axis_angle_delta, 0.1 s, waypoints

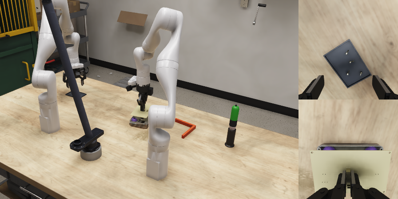R 408 -28 90, 0 0 -100, 97 23 0, 7. L 441 512 72, 0 0 -100, -87 50 0, 85. Camera -912 -861 917, 77 46 -45, 52 -85 2

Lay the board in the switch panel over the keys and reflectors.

right position: 0.0 0.0 -0.4; rotation: 0.30 -0.31 -0.90 0.5; gripper: 0.0
